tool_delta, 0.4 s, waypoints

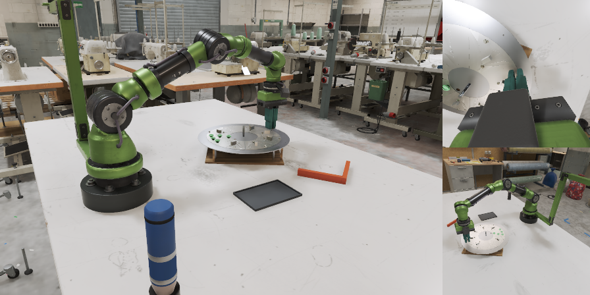R 179 329 1107, 0 100 0, 88 0 47, 6. Camera 401, 0 35 94, 100 -1 0

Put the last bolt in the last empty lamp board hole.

R500500502500500500494
